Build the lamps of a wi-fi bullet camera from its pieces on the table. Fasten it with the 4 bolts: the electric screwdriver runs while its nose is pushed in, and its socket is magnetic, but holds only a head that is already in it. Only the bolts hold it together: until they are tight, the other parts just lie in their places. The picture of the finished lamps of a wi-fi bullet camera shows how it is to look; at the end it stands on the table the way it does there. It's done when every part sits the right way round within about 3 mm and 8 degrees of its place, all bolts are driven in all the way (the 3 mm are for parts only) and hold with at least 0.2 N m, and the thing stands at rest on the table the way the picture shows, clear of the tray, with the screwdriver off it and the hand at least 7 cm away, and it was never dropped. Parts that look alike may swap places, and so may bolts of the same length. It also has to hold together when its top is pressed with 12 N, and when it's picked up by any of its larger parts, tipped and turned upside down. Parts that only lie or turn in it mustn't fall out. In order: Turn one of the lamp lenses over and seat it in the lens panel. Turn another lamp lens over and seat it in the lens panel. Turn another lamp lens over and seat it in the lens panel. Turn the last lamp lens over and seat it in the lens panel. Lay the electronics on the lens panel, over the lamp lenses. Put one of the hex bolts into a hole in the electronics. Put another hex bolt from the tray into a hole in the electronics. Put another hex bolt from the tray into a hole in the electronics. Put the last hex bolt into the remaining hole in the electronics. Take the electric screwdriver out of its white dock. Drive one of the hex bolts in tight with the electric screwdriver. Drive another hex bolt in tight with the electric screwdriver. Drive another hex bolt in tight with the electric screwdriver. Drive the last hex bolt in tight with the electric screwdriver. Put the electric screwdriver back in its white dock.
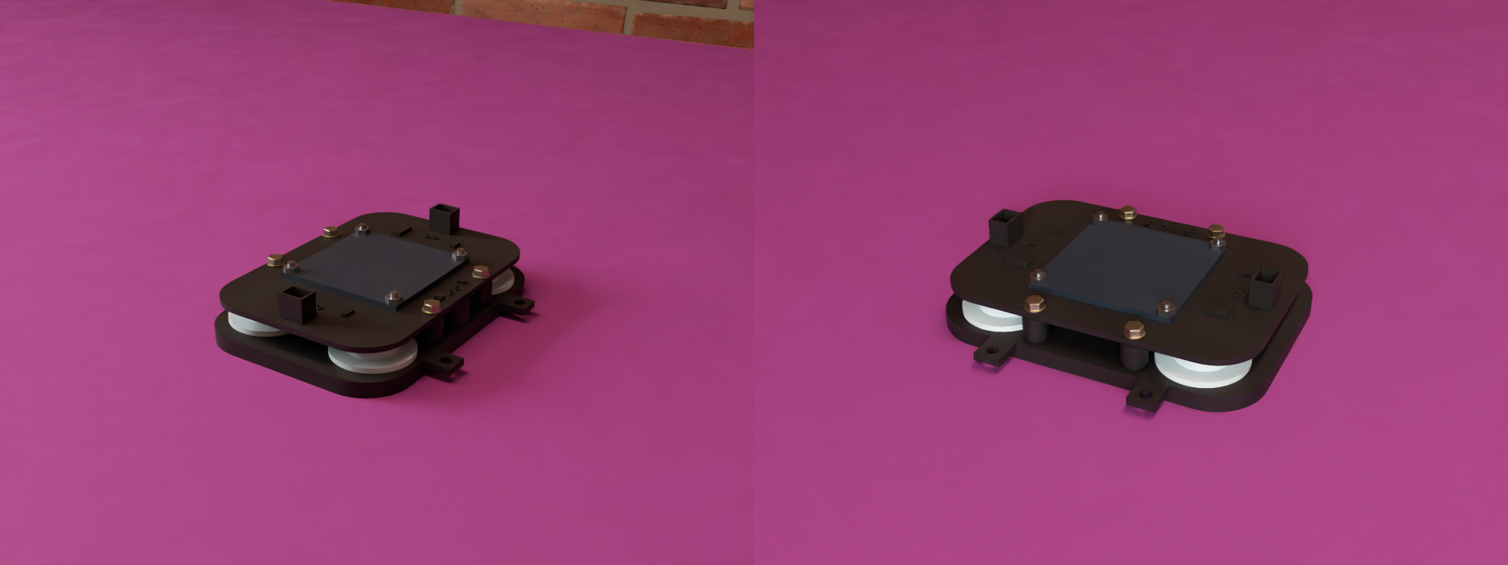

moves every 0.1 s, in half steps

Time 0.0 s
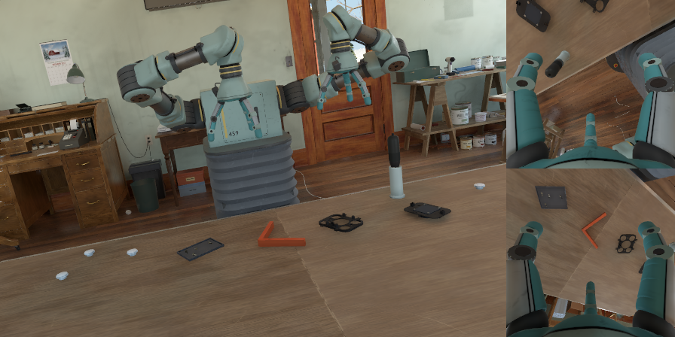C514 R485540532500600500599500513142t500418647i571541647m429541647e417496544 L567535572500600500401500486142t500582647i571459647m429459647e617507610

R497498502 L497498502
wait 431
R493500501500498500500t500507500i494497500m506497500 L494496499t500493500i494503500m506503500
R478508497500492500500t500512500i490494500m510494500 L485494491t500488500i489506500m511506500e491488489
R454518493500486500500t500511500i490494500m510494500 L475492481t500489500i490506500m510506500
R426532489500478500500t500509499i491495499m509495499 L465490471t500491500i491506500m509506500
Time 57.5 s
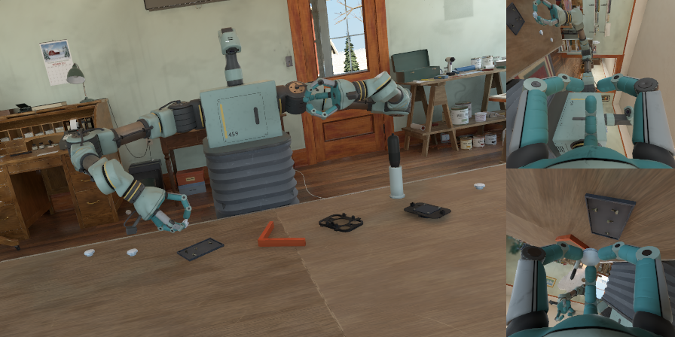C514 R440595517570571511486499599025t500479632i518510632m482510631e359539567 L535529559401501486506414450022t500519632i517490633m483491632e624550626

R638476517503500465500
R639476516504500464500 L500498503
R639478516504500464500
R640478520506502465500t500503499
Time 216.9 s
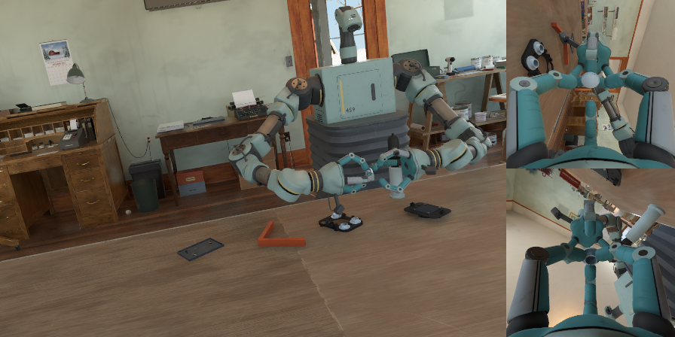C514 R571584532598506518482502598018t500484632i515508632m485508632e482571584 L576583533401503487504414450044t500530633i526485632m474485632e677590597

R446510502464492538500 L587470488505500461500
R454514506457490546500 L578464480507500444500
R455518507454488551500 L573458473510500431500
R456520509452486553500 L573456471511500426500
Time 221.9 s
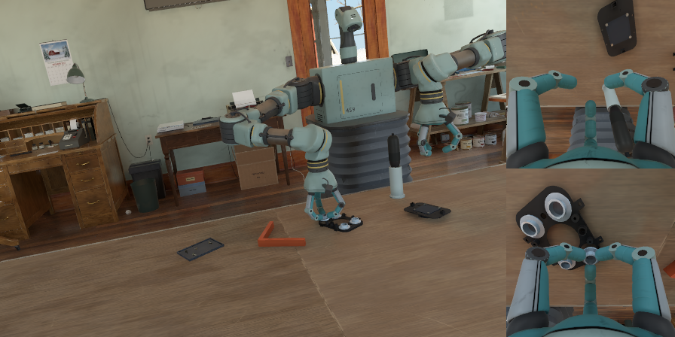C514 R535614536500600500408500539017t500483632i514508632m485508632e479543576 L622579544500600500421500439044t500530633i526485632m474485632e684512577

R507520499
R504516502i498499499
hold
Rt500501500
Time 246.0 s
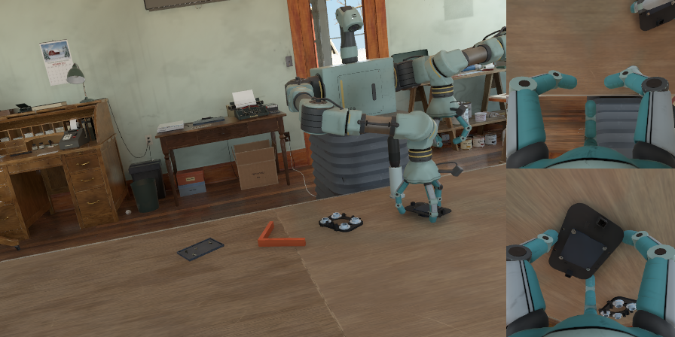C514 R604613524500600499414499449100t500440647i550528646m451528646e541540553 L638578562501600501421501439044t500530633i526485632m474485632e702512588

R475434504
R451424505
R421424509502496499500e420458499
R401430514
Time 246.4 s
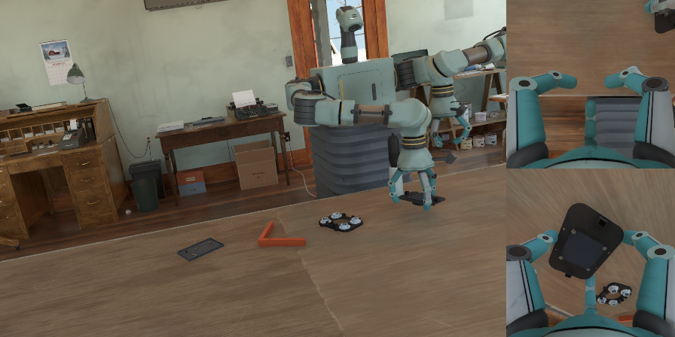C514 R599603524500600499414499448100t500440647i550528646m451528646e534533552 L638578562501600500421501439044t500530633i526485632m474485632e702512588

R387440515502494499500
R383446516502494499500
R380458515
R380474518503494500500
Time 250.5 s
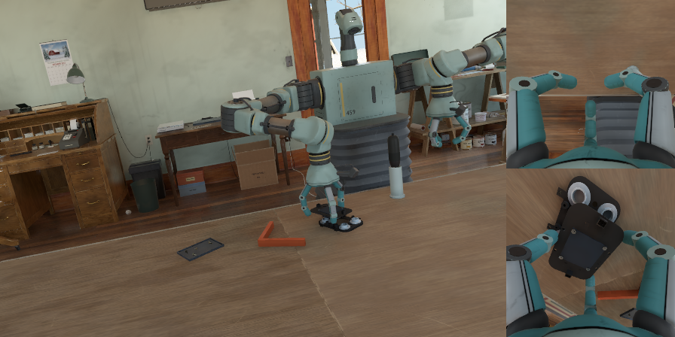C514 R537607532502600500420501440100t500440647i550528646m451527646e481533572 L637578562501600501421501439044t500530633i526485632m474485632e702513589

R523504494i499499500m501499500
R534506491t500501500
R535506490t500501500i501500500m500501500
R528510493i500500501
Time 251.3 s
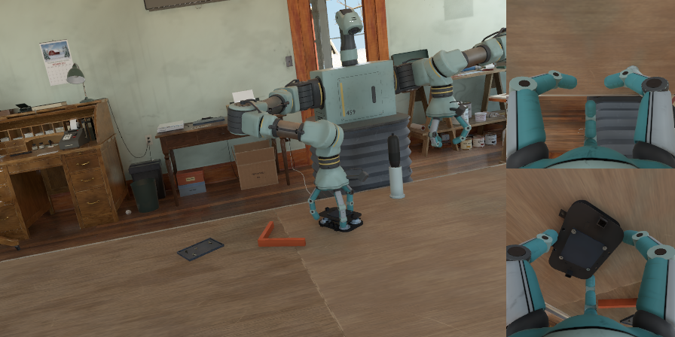C514 R543611530501600500420501440102t500439646i551529646m450528646e486535569 L637578562501600500421501439044t500530633i526485632m474485632e702513589

Rm501499500
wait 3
Rm501499500
hold
Ri499499499
hold
hold
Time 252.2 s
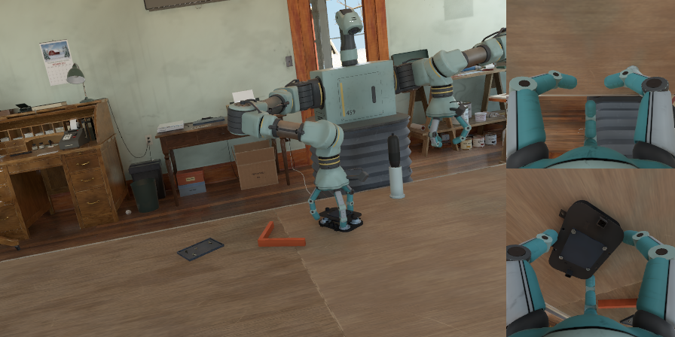C514 R543611530502600500420501440101t500439646i550529646m450528646e486535569 L637578562501600501421501439044t500530633i526485632m474485632e702513589

Rt500502500i499498500m501498500
hold
Rt500502501m502498500
Ri498499501
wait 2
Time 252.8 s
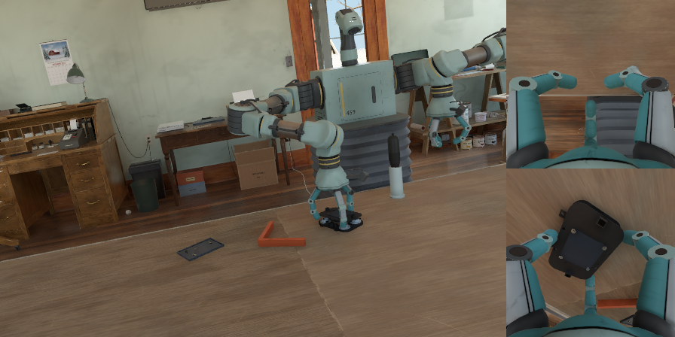C514 R543611530502600500420501440101t500439647i550529646m451527646e486535569 L637578562501600501421501439044t500530633i526485632m474485632e702513589

Rt500503500
hold
R500498503m502499500
R500502503
R498506504i499498500
R498506504t500502499
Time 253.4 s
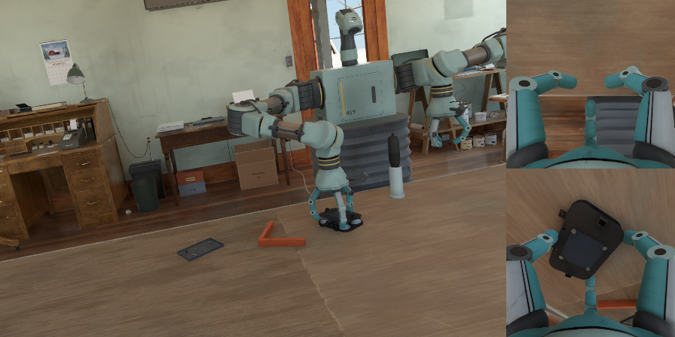C514 R543611530502600500420501440100t500440647i550529646m451528646e486535569 L637578562501600500421501439044t500530633i526485632m474485632e702513589

R498506504
hold
R500502503t500503500m501499501
R500500503
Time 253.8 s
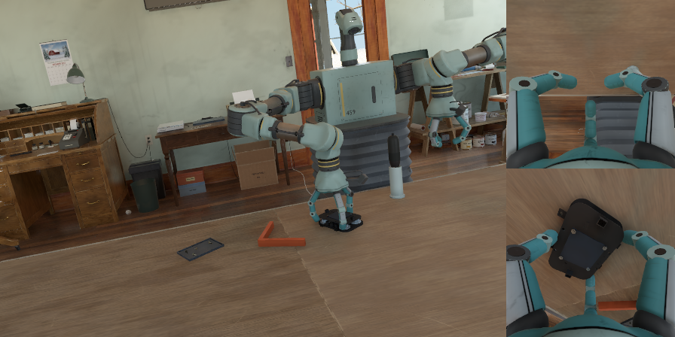C514 R543612530502600500420501440101t500440646i550528646m451528647e486536569 L637578562501600501421501439044t500530633i526485632m474485632e702513589

R500500503
R500500503
hold
hold
R501498502m501498499
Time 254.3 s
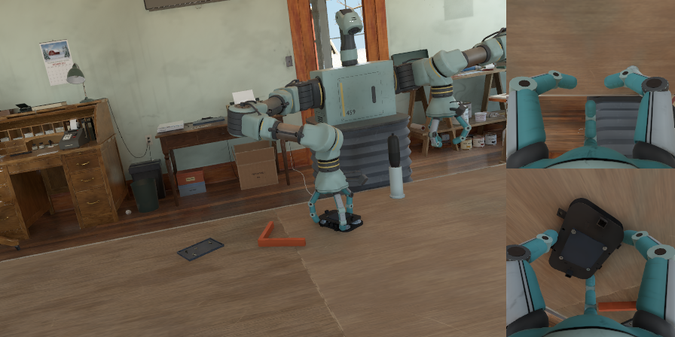C514 R543613530502600500420501440101t500440646i550528646m451528647e486536569 L637578562501600501421501439044t500530633i526485632m474485632e702513589

Rt500503501
hold
hold
Rt500502500i500499500m499500500
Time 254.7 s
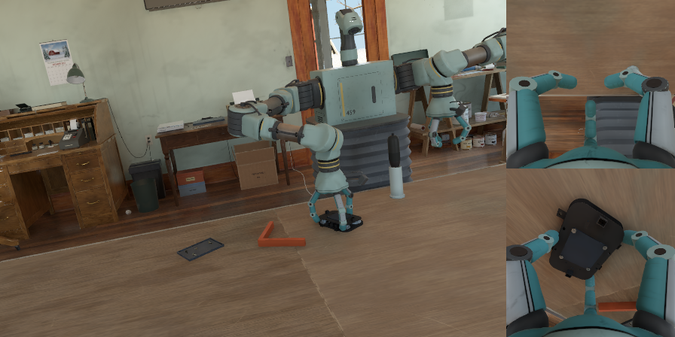C514 R543613530502600500420501440098t500441647i550528646m451527646e486536569 L637578562501600501421501439044t500530633i526485632m474485632e702513589

Ri500501500m499501500
Rm498502500
Rt500500499
Rt500499500i501500500
hold
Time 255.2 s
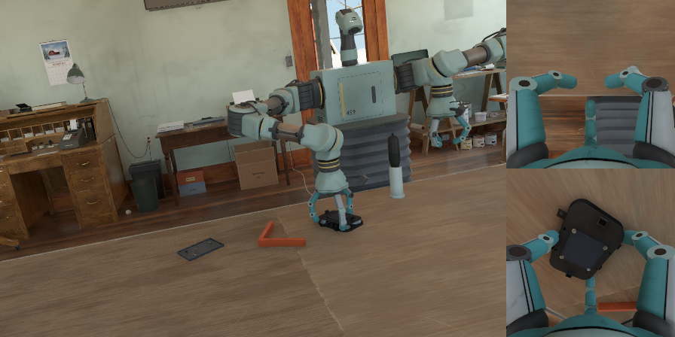C514 R543613530502600500420501440101t500441646i550529646m450528646e486536569 L637578562501600501421501439044t500530633i526485632m474485632e702513589

hold
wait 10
R500498503
R500500503500502500500
R502502503
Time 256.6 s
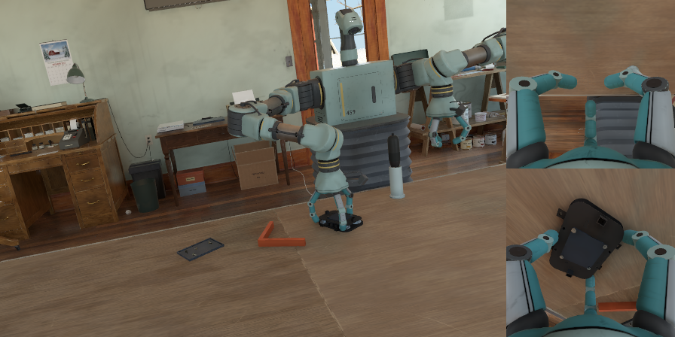C514 R543613530502600500420502440101t500440647i551529646m449528646e486536569 L637578562501600501421501439044t500530633i526485632m474485632e702513589

R502504503
hold
Rt500498500i502501500m498501500
Rt500494500i506504500m494504500
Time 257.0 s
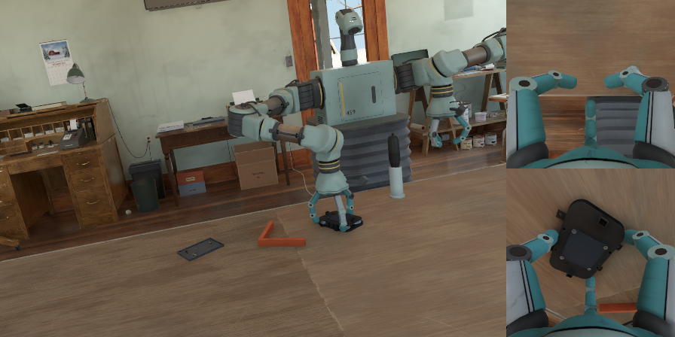C514 R543614530502600501419502441102t500440647i551529646m449529646e486537569 L637578562501600501421501439044t500530633i526485632m474485632e702513589

hold
Rt500497500i504503500
Ri501501500m499501500
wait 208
R501492502 L503496500501496502500t500493500i495503500m505503500
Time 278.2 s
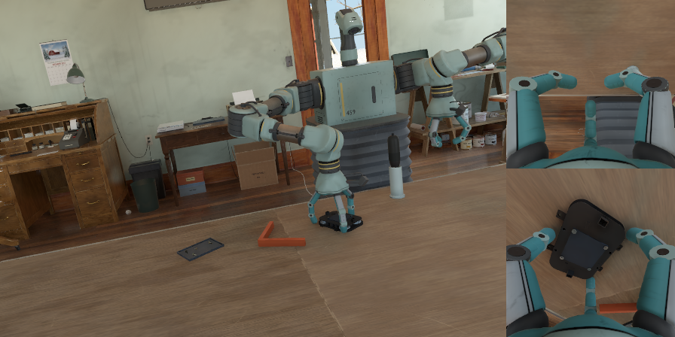C514 R543614530502600501420502441114t500435647i556533646m444532646e486537569 L637578562501600501421501439044t500530633i526485632m474485632e702513589

R501474502500502500500 L513496497504488505500t500487500i490506500m510506500
R511456504501506502500t500507499i494497500m506496500 L527496492507476509500t500488500i490506500m510506500
R538448513502518503500t500513499i489494500m512493500 L545498485514464515500t500490500i490506500m510506500
R573450522504528505500t500512500i489494500 L556498481518452519500t500492500i496503500m504502500
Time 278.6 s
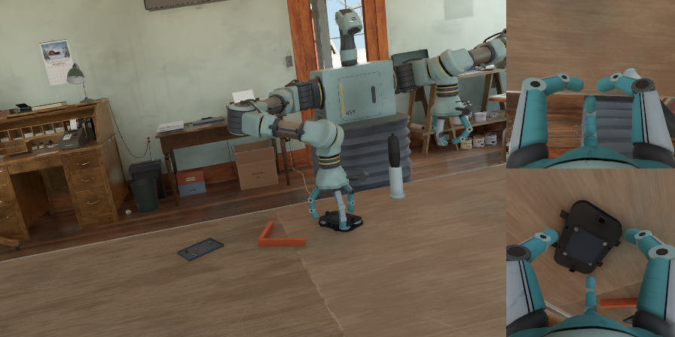C514 R544609530501600501418502443102t500441646i552530646m449529646e487534568 L640578561497600504427500432020t500517633i516491633m484491633e705514591

R606462529505538506500i489494500m511494500 L566498477520444522500t500499500i496503500m504502500
R627472533505544509500t500503501i489494499m511494498 L569500474520440522500t500498500i496502500m504502500
R636480538505548509500t500503500i490494496m511494495 L570500473520438522500t500501499i497501499m503502499
R635482539505548509500t500505500i490494492m510494492 L570502473523438523500t500497498i495503497m505503497
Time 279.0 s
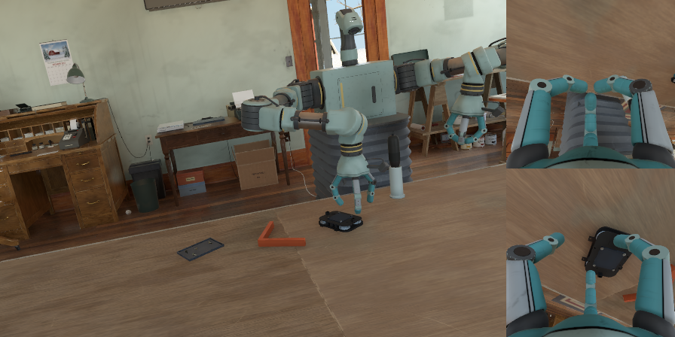C514 R562605535498600504408499462077t500449647i538523645m463522644e500533561 L650578557483598512451502413011t500514633i512493633m488493633e713520597

R622486536503546508500t500509497i488493487m511493488 L570500473523438523500t500496497i494503496m505503496
R603494531503540508500t500512493i490494490m510494491 L570500476523438523500i495503497
R574510523502530506500t500512490i491494494m509495495 L570498476521438524500m503502499
R545520515t500513488i491495498m509495498 L568500477521438524500t500498500
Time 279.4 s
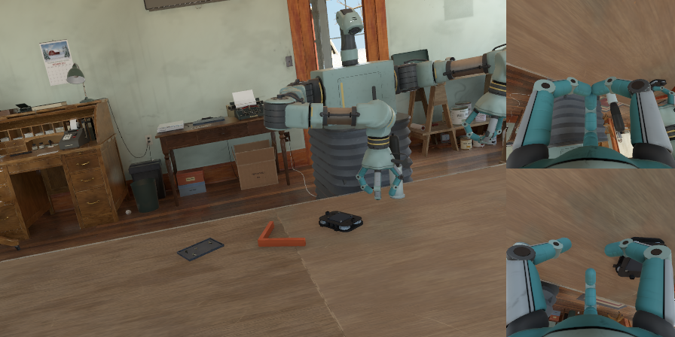C514 R579604540494600506401495484048t500462640i526515633m475514633e515534555 L660579553466593515481509402002t500510630i507496629m492496629e719525603

R522520508t500511492i489494499m511494499 L567500475521438524500t500502502i503498503m497498503
Ri489494500m510494500 L564500478522440521500t500502503m497498503
Rt500505499i496497500m504498500 L564498478522442521500t500502502
Rt500506500i496497500m504498500 L559498482520446520500
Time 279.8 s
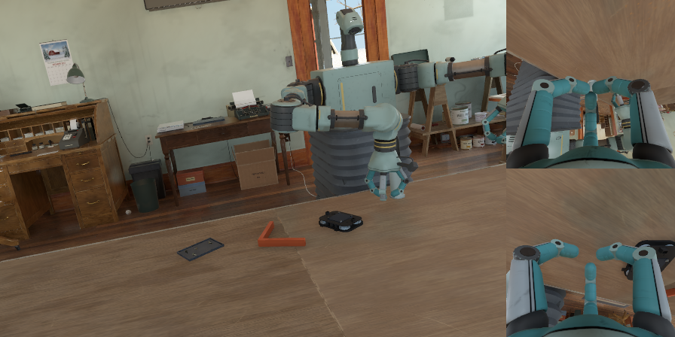C514 R582606540494600507401495487025t500473633i515509633m485508633e518536554 L670579549451586512512520403006t500512633i509495632m490494632e722529609

Rt500509500 L549498485515454516500
Rt500501499i498499499m502499499 L535498490511466511500
Rt500502498i495497497m505497497 L521498494506480508500
Rt500503498i493496496m506496496
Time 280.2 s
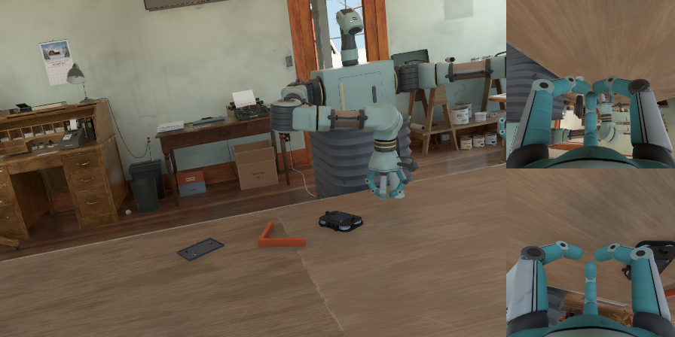C514 R582606540494600507401495487018t500478632i512507632m488507632e518536554 L677579547442581507530529409007t500512633i510495632m490494633e725531612

Ri494497497 L502498499501496502500
hold
Rt500502500
Rt500502500m501500500
hold
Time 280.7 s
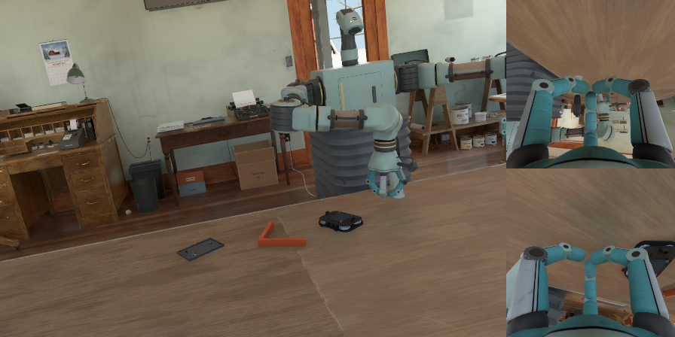C514 R582606540494600507401495487007t500483631i507504629m492504629e518536554 L678579546441581507531530410007t500512633i510495632m490494633e725531612

Rt500502500
hold
Rt500502502i505503503m496503503
B500499500
Rm496503503 B500495500
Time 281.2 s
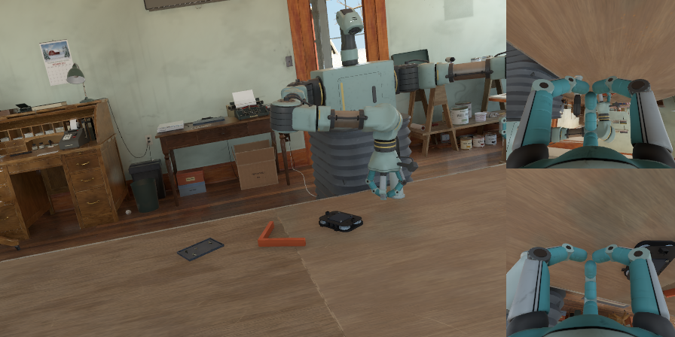C514 R582606540494600507401495487009t500486632i510506631m490506631e518536554 L677579546441581507531530410007t500512633i510495632m490494633e724531612

L497496502 B500487500
B500479500
R491498502 B500470500
B499463500
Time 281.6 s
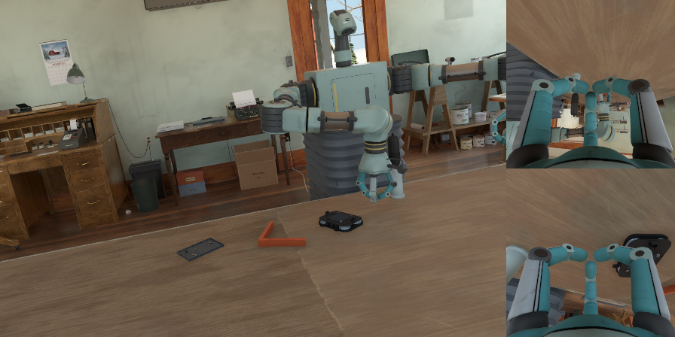C514 R572606539494600507401495487012t500486633i512507632m488507633e510536553 L668579545441581507531530410007t500512633i510495632m490494633e717531611

B499456500
B499450500
B500444500
B499438500
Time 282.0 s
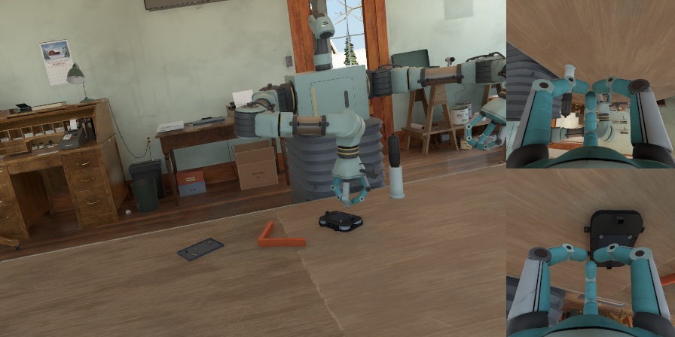C514 R552606537494600507401495487012t500486633i512507632m488507633e491536551 L648579542441581507531530410007t500512633i510495632m490494633e698531609

B499433500
B499429500
B500427500
B499425500
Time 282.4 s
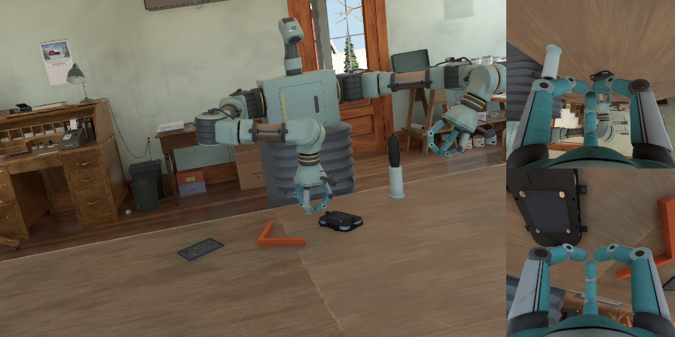C514 R523606533494600507401495487012t500486633i512507632m488507633e463536548 L619579539441581507531530410007t500512633i510495632m490494633e670531605

L500498503 B499423500
B499422500
B500423500
B499424500
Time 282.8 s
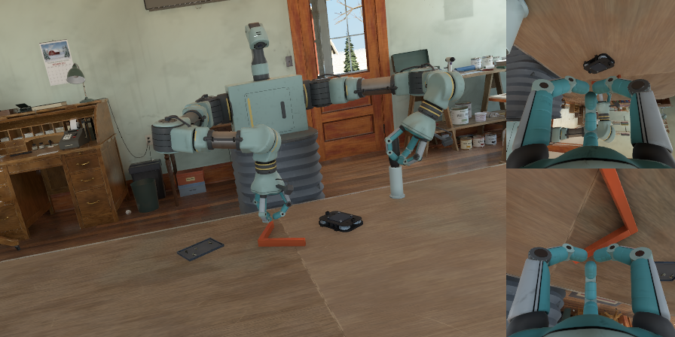C514 R492606529494600507401495487012t500486633i512507632m488507633e433536543 L588579535441581507531530410007t500512633i510495632m490494633e639531601

B499426500
B499429500
B500434500
B499438500
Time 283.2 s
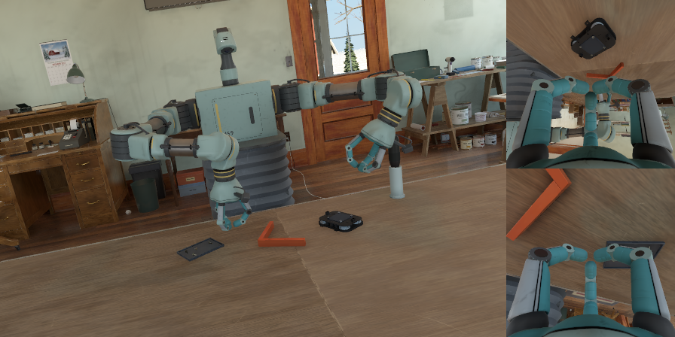C514 R464606525494600507401495487012t500486633i512507632m488507633e404536540 L560579531442581507531530410007t500512633i510495632m490494633e610531598

B499443500
B499449500
B500456500
B500463500
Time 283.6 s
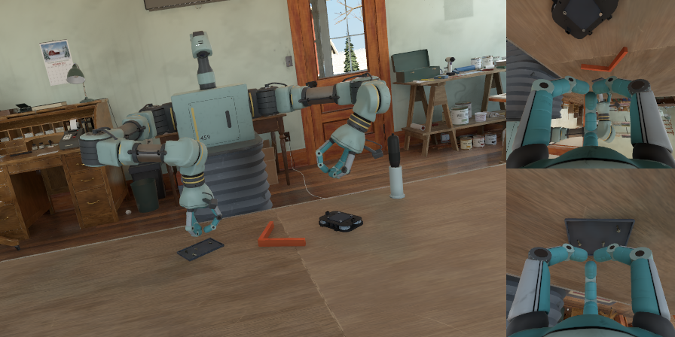C514 R444606523494600507401495487012t500486633i512507632m488507633e383536537 L540578529442581507531530410007t500512633i510495632m490494633e589531595

B500470500
B500478500
B500486500
hold
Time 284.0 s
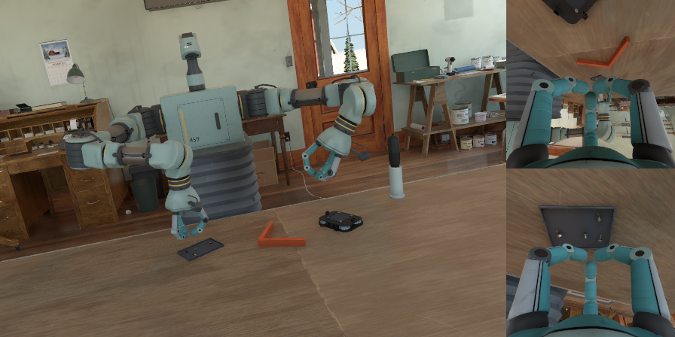C514 R436606522494600507401495487012t500486633i512507632m488507633e373536536 L532579528442581507531530410007t500512633i510495632m490494633e580531594

hold
hold
hold
hold
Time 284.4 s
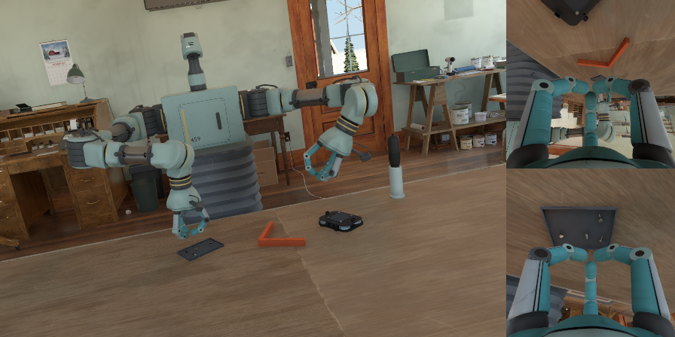C514 R437606522494600507401495487012t500486633i512507632m488507633e373536536 L533579528441581507531530410007t500512633i510495632m490494633e579531594

hold
hold
hold
hold
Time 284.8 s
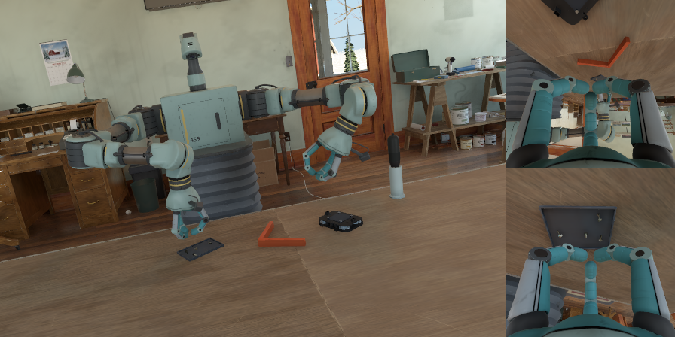C514 R436606522494600507401495487012t500486633i512507632m488507633e373536536 L532579528441581507531530410007t500512633i510495632m490494633e579531594

hold
hold
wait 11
R501504502
R507514502
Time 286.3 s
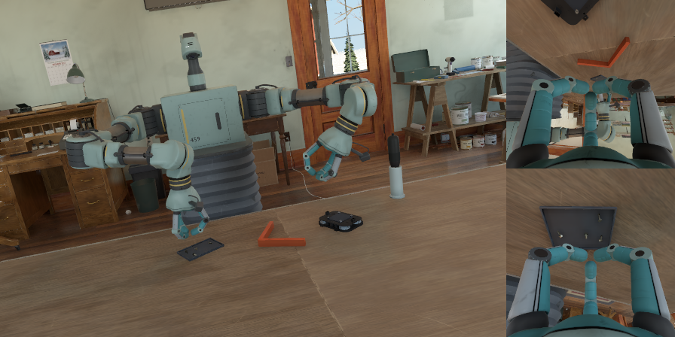C514 R437606522494600507401495487012t500486633i512507632m488507633e373536536 L532579528441581507531530410007t500512633i510495632m490494633e579531594

R514522505
R517526505
R514522505
hold
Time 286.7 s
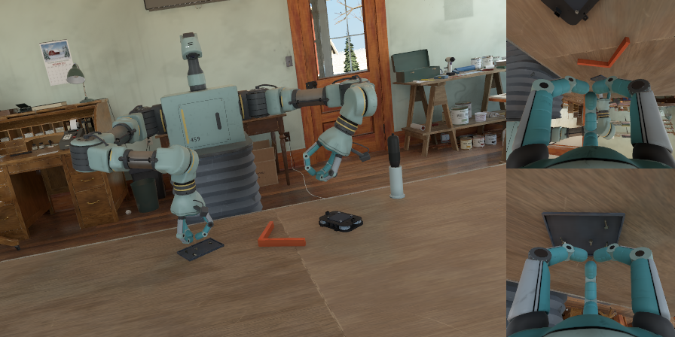C514 R439611522494600507401495487012t500486633i512507632m488507633e376539535 L532579528441581507531530410007t500512633i510495632m490494633e579531594

R502506503
hold
hold
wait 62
R497506500
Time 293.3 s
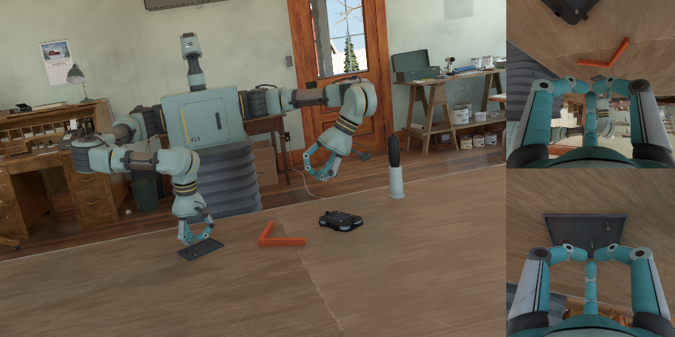C514 R439611522494600507401495487012t500486633i512507632m488507633e376540535 L532579528441581507531530410007t500512633i510495632m490494633e579531594

R494518499500500497500
R493528498
R494530499
R494526499
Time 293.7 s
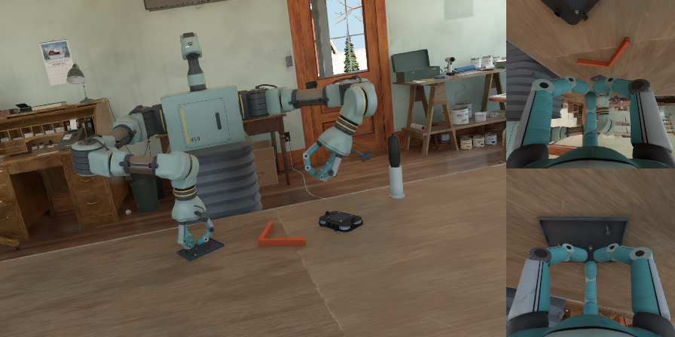C514 R439615522495600507401496487012t500486633i512507632m488507633e375542536 L532579528441581507531530410007t500512633i510495632m490494633e579531594

R497522500
R497516500
hold
hold
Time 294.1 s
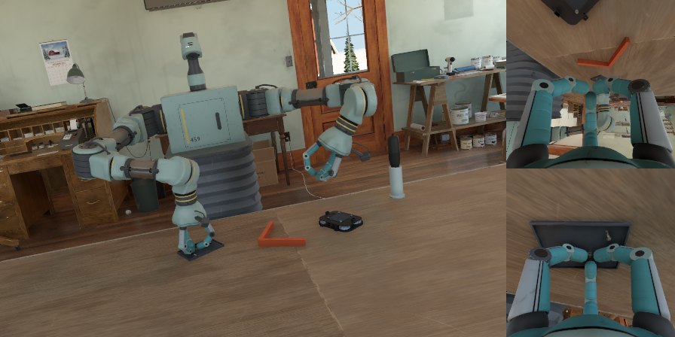C514 R439618522495600507401496487012t500486632i512507632m488507633e376544536 L532579528441581507531530410007t500512633i510495632m490494633e579531594

Rt500501501m501499500
Rt500501500i499499500m502499499
Rt500503499i496498498m505497497
Ri496497498
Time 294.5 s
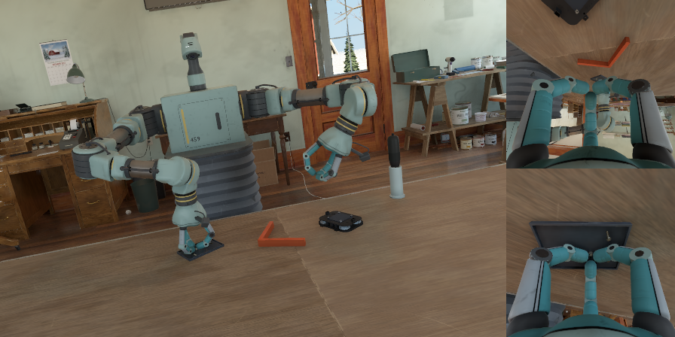C514 R439618521495600507401496487008t500488632i511506632m490506632e376544536 L532579528441581507531530410007t500512633i510495632m490494633e579531594

Rt500503499
Ri497498499m502499499
hold
R498490504t500501500m502499500
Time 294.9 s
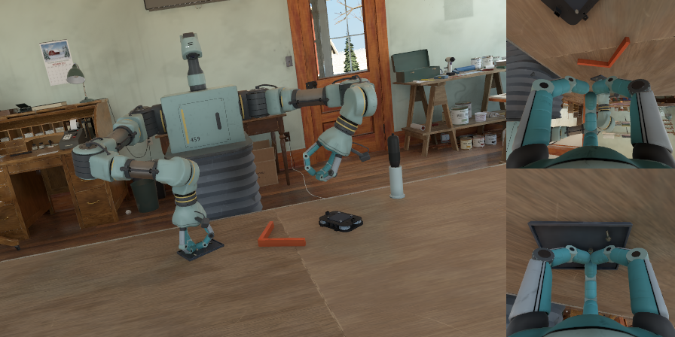C514 R439618522495600507401496487002t500491631i508504630m493504630e376544536 L532579528441581507531530410007t500512633i510495632m490494633e579531594

R498476504t500501500i498499499
R498466504t500502500
R498502501m502499499
hold
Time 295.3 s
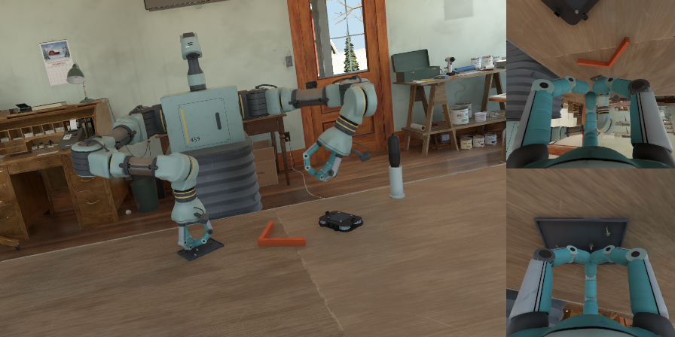C514 R439615522495600507401496487000t500491631i508504631m494504630e375542536 L532579528441581507531530410007t500512633i510495632m490494633e579531594

Rt500502499i497499499
Rm502499499
hold
Rm503498499
hold
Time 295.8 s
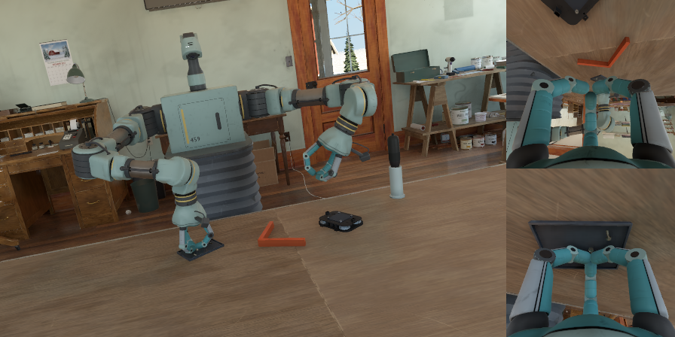C514 R439618522495600507401496487000t500492631i507504631m494503631e376544536 L532579528441581507531530410007t500512633i510495632m490494633e579531594

hold
Rt500502499i497498498
R498488501
R500468503
R500456503498500501500
R500462503
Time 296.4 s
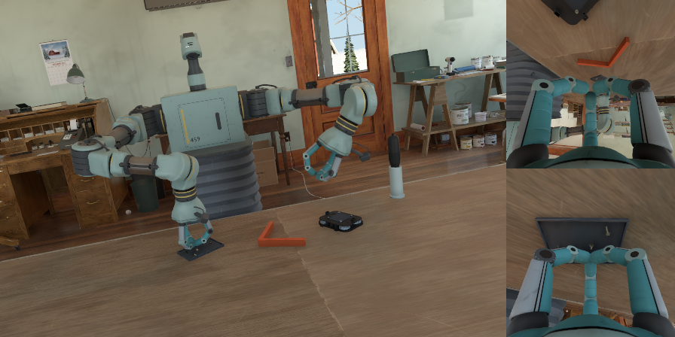C514 R439614522495600507401496487000t500492632i507504631m494503631e375542536 L532579528441581507531530410007t500512633i510495632m490494633e579531594

hold
R500490503
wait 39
Ri498499499m502499499
Rt500499500i500501500m499501500
Rt500496501i504503501m495503501
